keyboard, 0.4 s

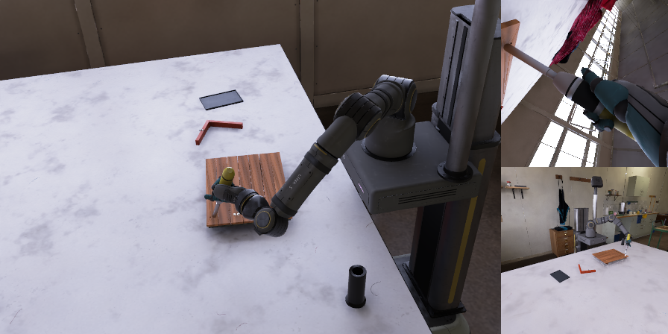R -123 870 1141, -5 6 100, -97 -22 -3, 0, tips 56 80 66, 17 26 62, 4 23 52. Base. Camera 1802, -4 59 80, 100 6 0

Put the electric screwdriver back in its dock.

> d3 r14 s4 i1
